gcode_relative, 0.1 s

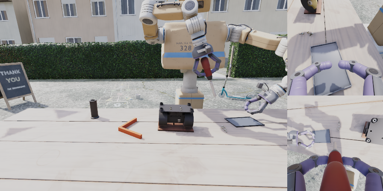R 418 -9 250, 0 35 -94, 1 -94 -35, 23, tips 0 -20 130, 0 19 130. L 392 206 56, -13 -71 -70, -99 9 9, 12, tips 0 14 130, 0 -14 130. Base. Camera 1156 -267 366, -96 -7 -28, -7 100 -2

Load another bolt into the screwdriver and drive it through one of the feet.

T1 G91 G1 X4.4 Y-16.3 Z6.6 A-3.9 B0.2 C-0.2 S8.2
T2 G91 G1 X0.0 Y0.0 Z0.0 A0.0 B0.0 C0.0 S12.3
